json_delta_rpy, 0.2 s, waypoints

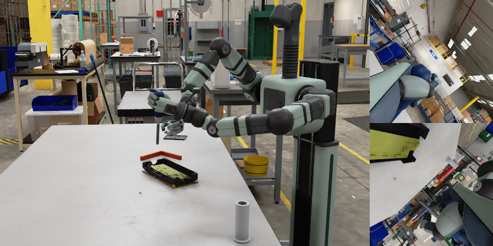R 621 -35 194, 97 5 -25, -12 96 -26, 4, tips 14 28 91, 15 51 92, 6 37 62, -8 34 55. L 691 10 354, 39 -83 40, -89 -45 -8, 0, tips 30 -52 87, 17 -30 66, 5 -28 63, -8 -23 60. Base. Camera 1260 1479 589, -43 -88 -22, -90 44 -1

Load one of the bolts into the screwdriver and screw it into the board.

{"right": {"position": {"x": -0.6, "y": -0.5, "z": 0.3}, "thumb": {"thumb_x": 0.0, "thumb_y": 0.5, "thumb_z": 0.0}, "index": {"index_x": 0.1, "index_y": -0.4, "index_z": 0.0}, "middle": {"middle_x": 0.0, "middle_y": 0.0, "middle_z": 0.1}, "ring": {"ring_x": 0.0, "ring_y": 0.0, "ring_z": 0.1}}, "left": {"position": {"x": -0.6, "y": -0.6, "z": 1.0}, "rotation": {"roll": 0.2, "pitch": 0.1, "yaw": 0.0}, "thumb": {"thumb_x": -2.0, "thumb_y": -10.8, "thumb_z": -6.8}, "index": {"index_x": 0.3, "index_y": -7.0, "index_z": -23.0}, "middle": {"middle_x": 0.7, "middle_y": -8.0, "middle_z": -22.3}, "ring": {"ring_x": -0.8, "ring_y": -13.1, "ring_z": -20.9}}, "base": {"forward": 1.0, "left": 1.0, "turn_left": 0.2}}
